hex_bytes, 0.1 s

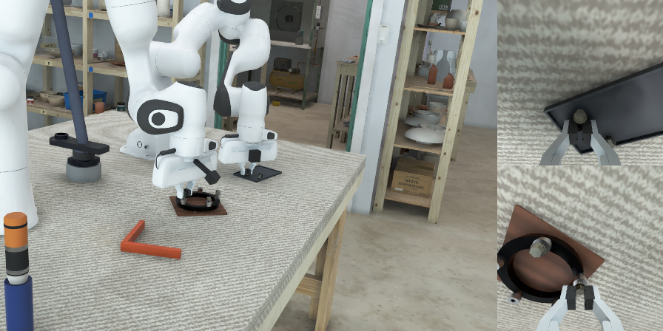R -125 473 1277, 0 100 0, -62 0 -78, 9. L 39 510 1622, 0 100 0, 87 0 49, 5. Camera 528, 3 29 96, 100 -9 0

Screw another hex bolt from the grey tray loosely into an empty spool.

800800800800800800EB5800800800800800800F8D
